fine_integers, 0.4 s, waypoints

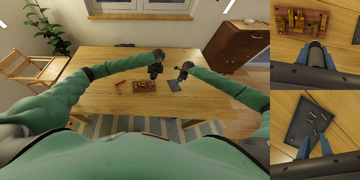R 700 -401 44, 0 0 -100, 83 -55 0, 25. L 631 -128 186, 0 -1 -100, 0 -100 1, 31. Camera 133 -2 762, 54 3 -84, 4 -100 0
69965,-40088,4421,-27666,-14801,-34,2550,63081,-12804,18581,31301,8,45,3079

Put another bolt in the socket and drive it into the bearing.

69958,-40095,4428,-27667,-14800,-33,2550,62998,-12809,18126,31332,21,-1,2110
